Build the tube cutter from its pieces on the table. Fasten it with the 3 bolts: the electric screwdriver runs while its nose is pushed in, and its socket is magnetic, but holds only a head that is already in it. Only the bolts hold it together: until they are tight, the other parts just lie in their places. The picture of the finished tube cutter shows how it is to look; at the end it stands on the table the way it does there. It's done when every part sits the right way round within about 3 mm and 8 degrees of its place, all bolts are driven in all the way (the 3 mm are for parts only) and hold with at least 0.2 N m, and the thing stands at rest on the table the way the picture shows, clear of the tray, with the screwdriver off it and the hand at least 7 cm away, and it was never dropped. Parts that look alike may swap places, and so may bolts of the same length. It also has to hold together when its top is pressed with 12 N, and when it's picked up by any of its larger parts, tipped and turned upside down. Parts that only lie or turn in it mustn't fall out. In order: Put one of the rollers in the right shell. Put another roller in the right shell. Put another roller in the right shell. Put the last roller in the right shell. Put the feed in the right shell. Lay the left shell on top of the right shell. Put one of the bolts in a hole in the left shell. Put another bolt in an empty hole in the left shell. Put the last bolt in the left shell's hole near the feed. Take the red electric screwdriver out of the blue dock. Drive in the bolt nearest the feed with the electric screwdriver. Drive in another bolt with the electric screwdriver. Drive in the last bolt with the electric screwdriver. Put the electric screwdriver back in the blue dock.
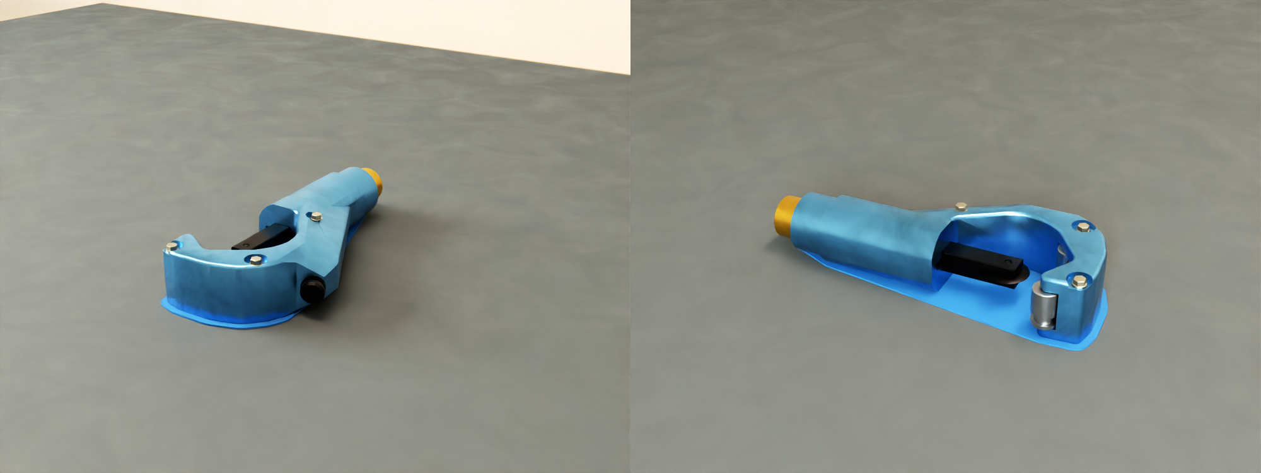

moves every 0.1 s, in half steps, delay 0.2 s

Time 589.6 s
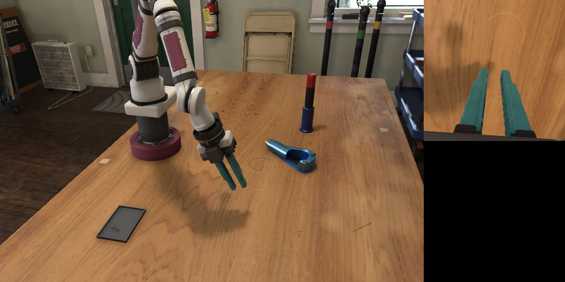C530 R509633412539592496590461482017

R417506470475472508500
R416506473475472508500
R417506474476472507500
R418508479476472507505
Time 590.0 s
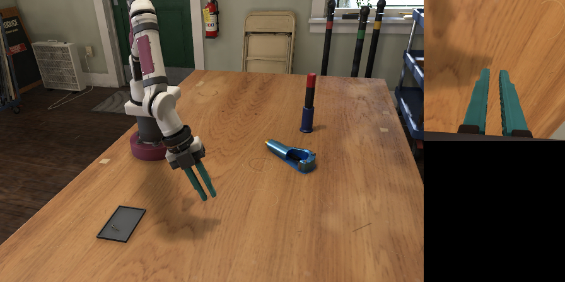C530 R491634405538592488592463509013

R417508482476472507500
R418510483476474507500
R419512485475474505500
R419514490475472505497
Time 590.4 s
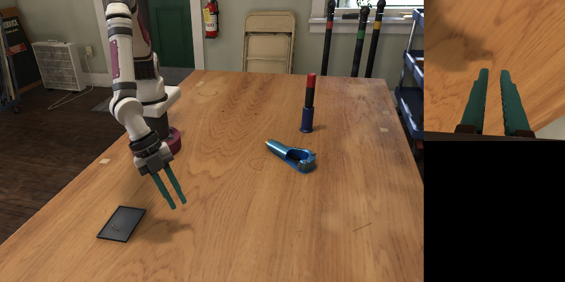C530 R473635401538590480589470534018

R419514492476472507500
R420516494476472507500
R421520496476472507500
R423522499476474507500
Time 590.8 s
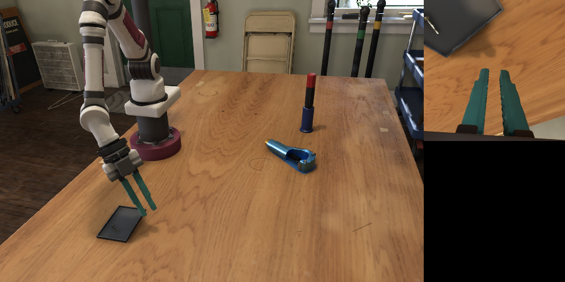C530 R456638399541587473580480557015

R431522501478476506500
R439522503480478505500
R453518502484482505500
R469512502490488503500
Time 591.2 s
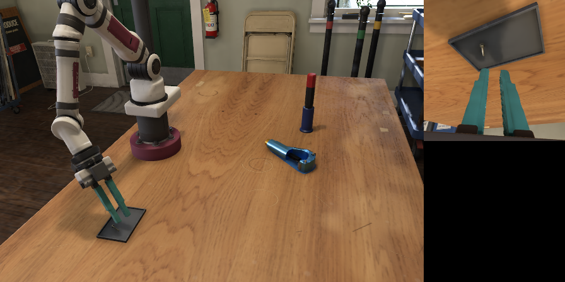C530 R440642399544583467567494574015

R484506500495494503500
hold
hold
R500500500
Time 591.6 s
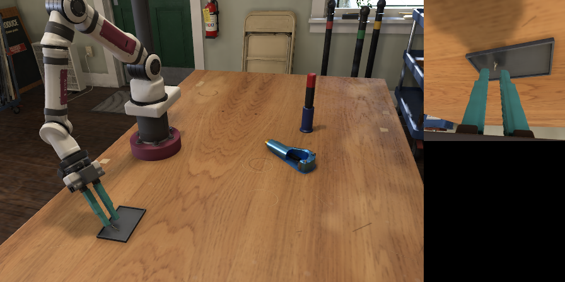C530 R434644399546582465561500579015

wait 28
R500502500
R501504502
R503508501
R504512500499502498500
R503512501
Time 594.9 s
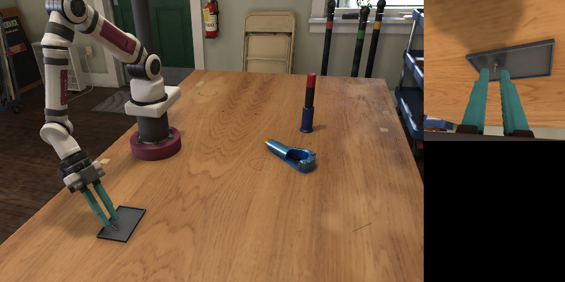C530 R434645399545582465561500579015

R501512502
R500508500
R499504498
R500502500
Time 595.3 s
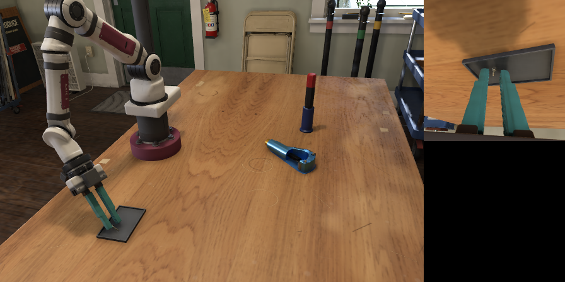C530 R435647399546581464562500579015

R500502500
hold
hold
R500500500500500500485
hold
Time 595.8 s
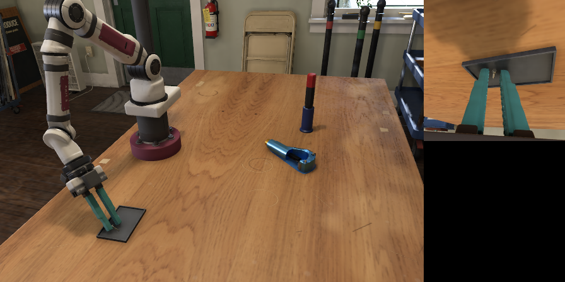C530 R435648399546581464562500579015

hold
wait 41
R500496500
R503490501
R512484500504502500500
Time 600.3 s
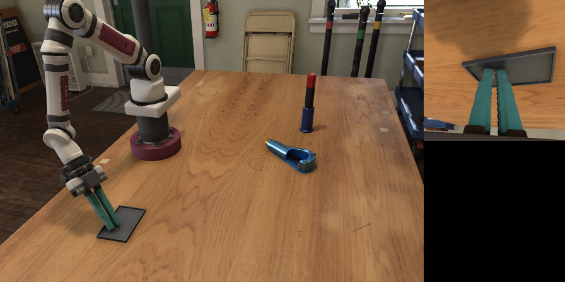C530 R435648399546581464562500579006

R521478499509506499500
R537474499513512499500
R553472499518516499500
R564474502522518498500
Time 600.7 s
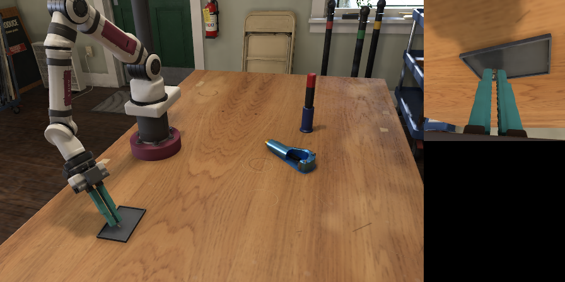C530 R437645399545583466564498577006

R572476504526522496500
R576478506526524496500
R577480508527522498500
R576484511527522498500
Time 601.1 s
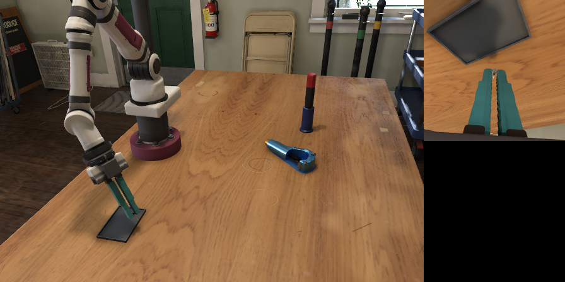C530 R451639399540588473575486565006

R576486515527524495500
R577486517527524495500
R579488520527522498500
R578490526527522498500
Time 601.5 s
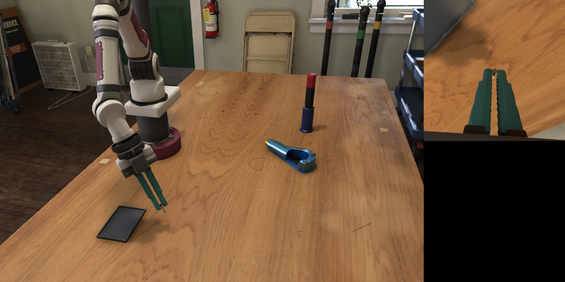C530 R467635402536592483585475547006

R577490529527524495500
R578492530527524495500
R579494532528524497500
R579494535528524497500
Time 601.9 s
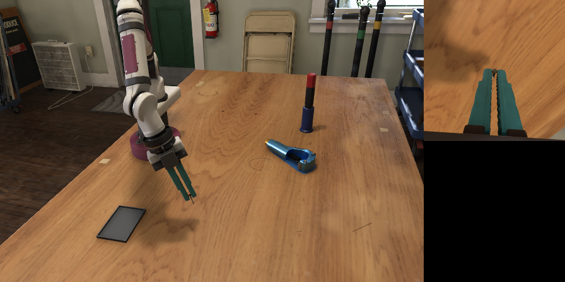C530 R484633407535593495591467525006

R576492539527524495500
R574492542527524495500
R573494545528522497500
R573494549528522497500
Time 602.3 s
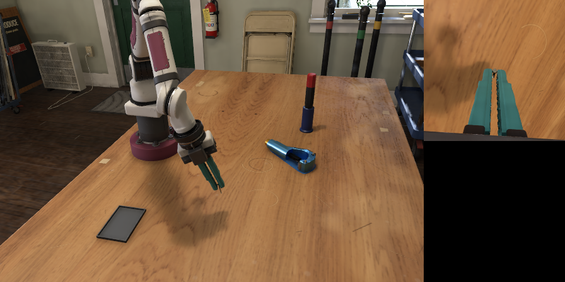C530 R501631414536593507593463500006

R573494552527524495500
R569494554527524495500
R568494555528524497500
R569494557528524497500
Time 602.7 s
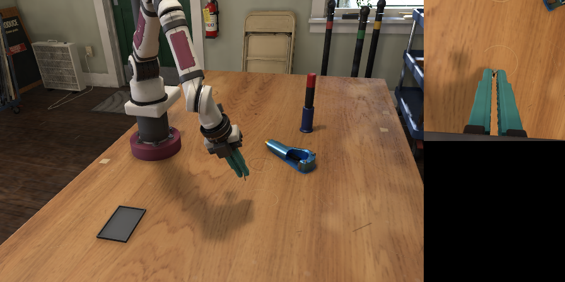C530 R518630425540590518591465477006

R567496558527524495500
R564498562527524495500
R562500566528524497500
R559502568528524497500
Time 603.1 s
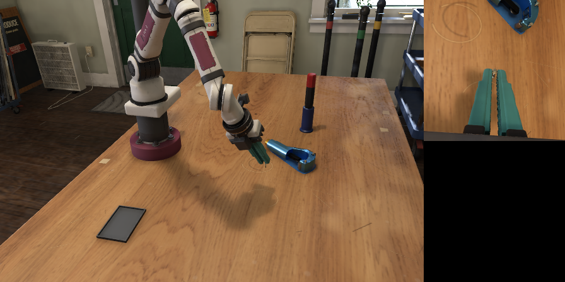C530 R532629437545585528584471454006

R554504568528524497500
R553504571530524496500
R552506572527524495500
R547512567526524496500
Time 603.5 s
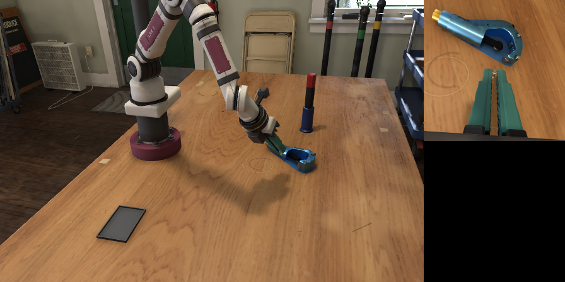C530 R545630452551578536573481435006

R542516563524522497500
R532518551520516498500
R521518536515512498500
R512516521
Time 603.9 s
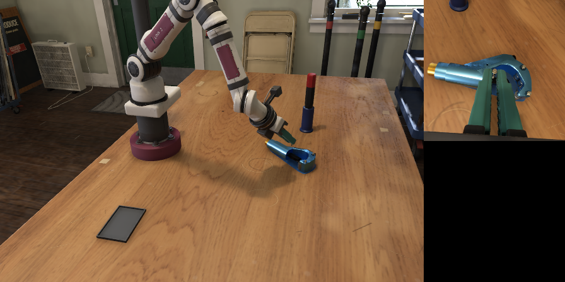C530 R556632468559570540561495421006

R507510508503504498500
R503506501
hold
hold
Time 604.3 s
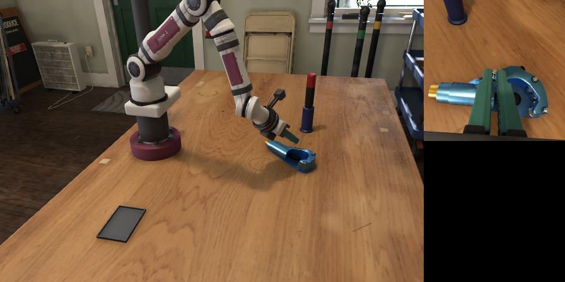C530 R559635473562566542556500417006

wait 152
R500502500
R499504498
R499504498
R499504498
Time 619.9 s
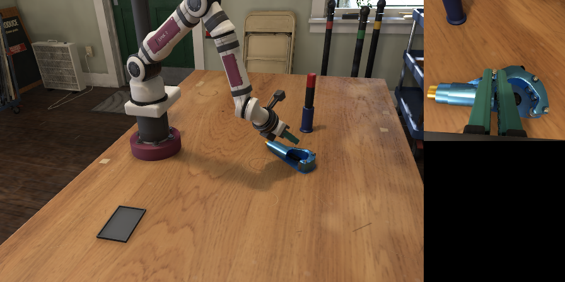C530 R559636473563566542556500417006

R499506498
R499508498
R500506500
hold
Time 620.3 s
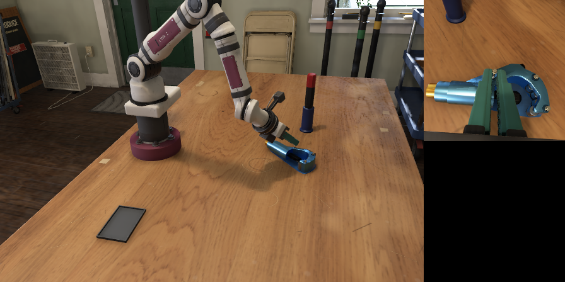C530 R559637473563566542556500417006

R500502500
hold
hold
R500504500
hold
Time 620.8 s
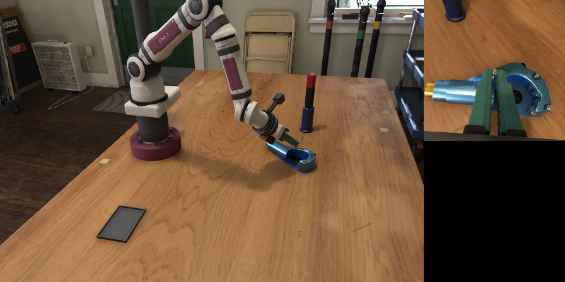C530 R559638473563566542556500417006

R500504500
R500504500
R500504500
R500504500
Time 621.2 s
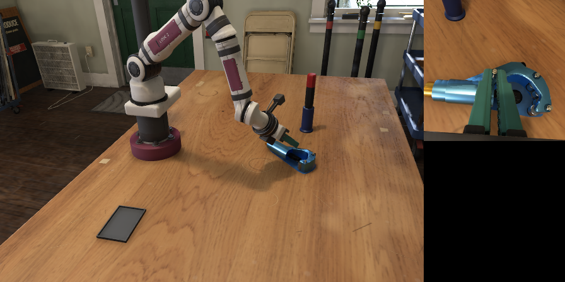C530 R559639473563566542556500417006

R500504500
hold
hold
hold
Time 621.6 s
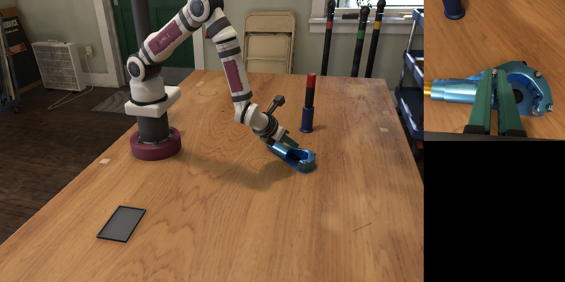C530 R559639473563566542556500417006

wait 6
R500500500500500500515
R500500500500500500504
hold
hold
hold
hold
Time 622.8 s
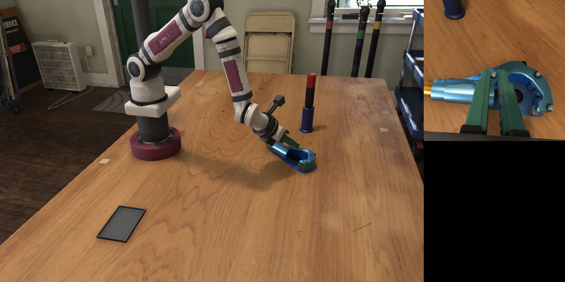C530 R559639473563566542556500417010

hold
hold
hold
hold
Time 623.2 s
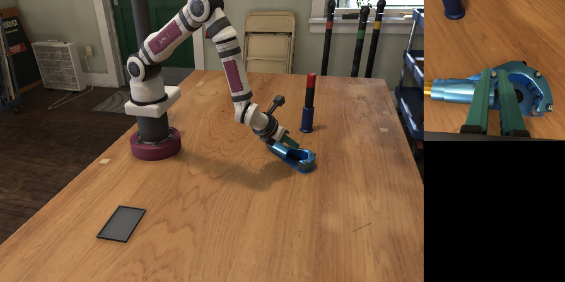C530 R559639473563566542556500417010

hold
hold
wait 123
R500496500
R501492502500500500503
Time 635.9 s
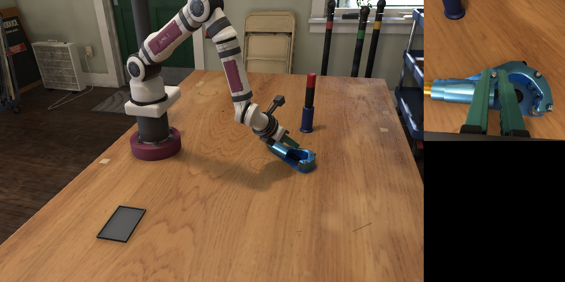C530 R559639473563566542556500417010

R504482511502498499500
R509470523503494498511
R516456539502490496500
R524446553506486494512
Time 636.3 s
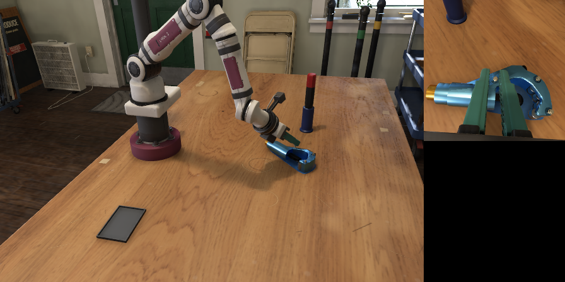C530 R560636474563565543556500417020

R530444566508484493500
R531446577507482491510
R534452585508480490500
R536458588510478489504
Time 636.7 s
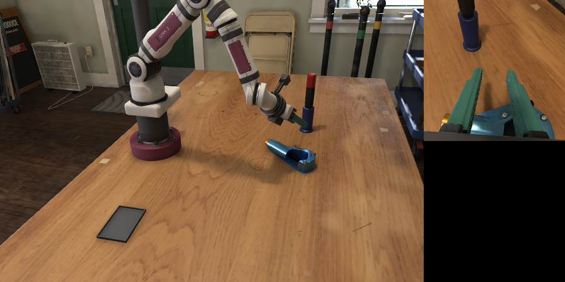C530 R566625487560561551565500424040

R535468582510480489500
R530478570509482492500
R522486552506486494500
R514492536504492495500
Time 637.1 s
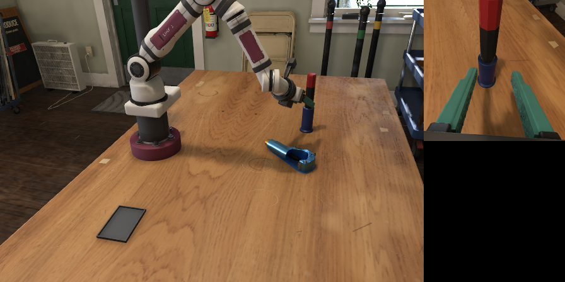C530 R573617505555554563575500434048

R507498519502496496500
R503500505
hold
R500500500
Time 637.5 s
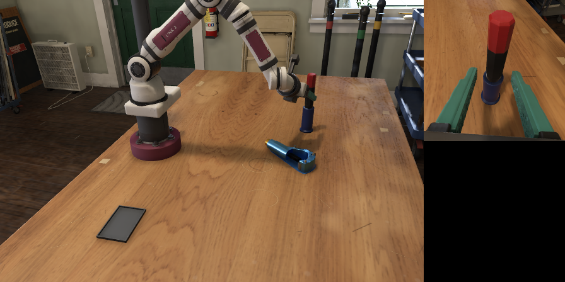C530 R576616511553552567579499439048

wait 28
R501500502500498500500
R505502504500494500500
R508506509502488499500
R516514519502482499500
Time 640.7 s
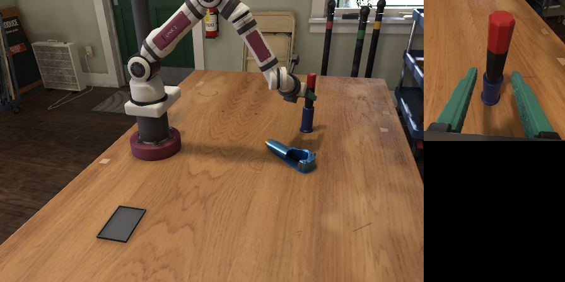C530 R576616512553551568579499439048

R520520525500478500497
R520522530500480500507
R520520530502488499505
R516518528502494499500
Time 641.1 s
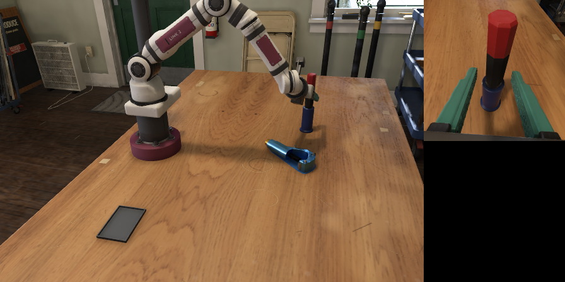C530 R579619515543551574587499450048

R512514523
R509510515
R506506510
hold
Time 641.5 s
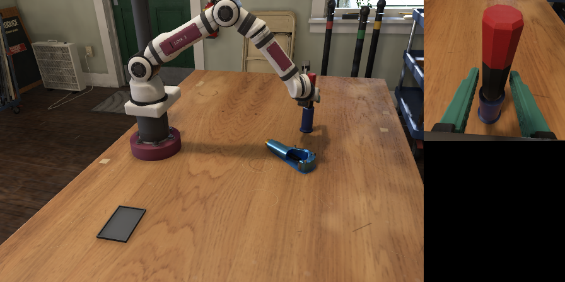C530 R583623521538550577590500456043

hold
hold
R500500500500500500460
R500500500500500500460
R500500500500500500460
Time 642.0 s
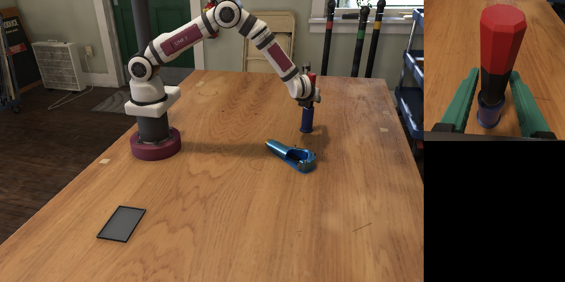C530 R583623522539550577590499456043

R500500500500500500470
hold
hold
hold
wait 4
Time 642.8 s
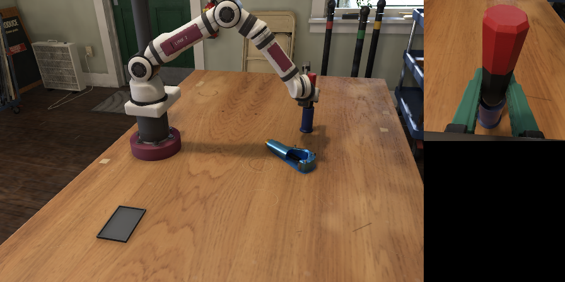C530 R583623523538550577590500456028

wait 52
R502498499
R502494499
R502482499
R500468500
R499454498
R501442497
R502432499
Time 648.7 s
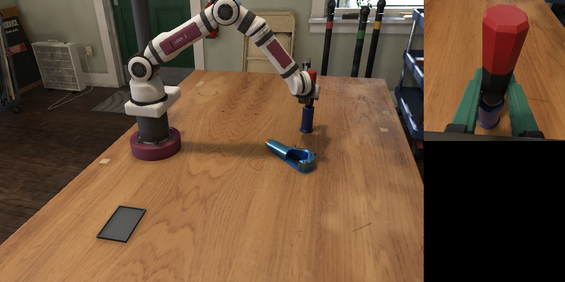C530 R583620523539550577589499455028

R500428500
R498428497500500500500
R496430489500502500500
R491440473500504500500
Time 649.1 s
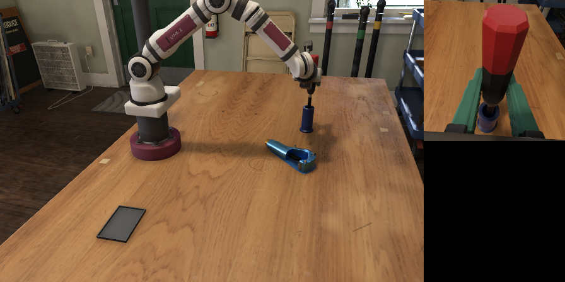C530 R583606522539551577589499455028

R483454456500508500500
R474474436501512502500
R468494422501514502500
R465514414500514500500
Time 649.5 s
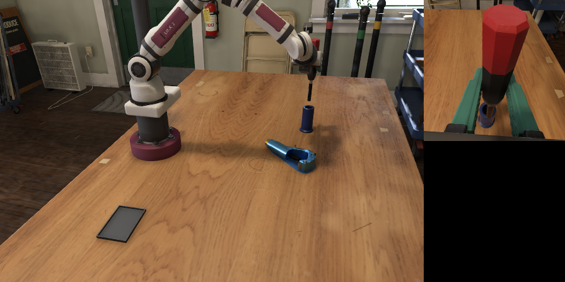C530 R581593516542551575587499452028

R465528409498514501500
R467542413498514501500
R470552418498514501500
R473556427499512503500
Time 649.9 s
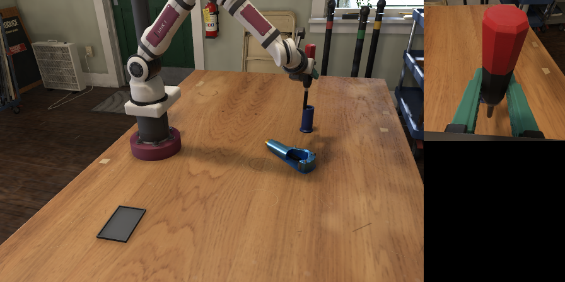C530 R573595498550551570582500442028

R476554440499510503500
R482544457498508501500
R489530474498506501500
R495516487
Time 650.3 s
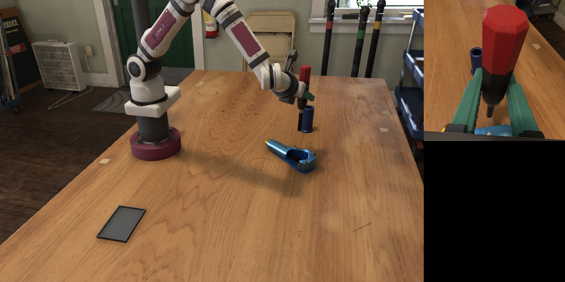C530 R567606482556551566576500435028

hold
hold
hold
hold
